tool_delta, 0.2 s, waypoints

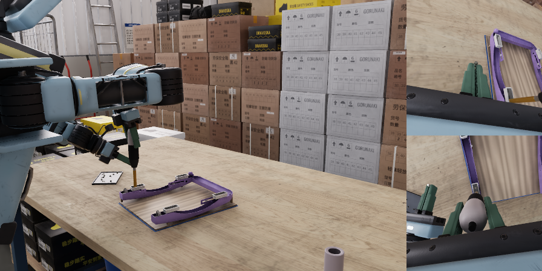R -242 307 1283, 17 98 12, 57 0 -82, 35. L -278 413 1407, 81 55 20, 39 -25 -89, 2. Base. Camera 514, 0 22 98, 100 2 0

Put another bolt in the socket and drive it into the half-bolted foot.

R500499504500500500465 L506516501497514512499 B500500500
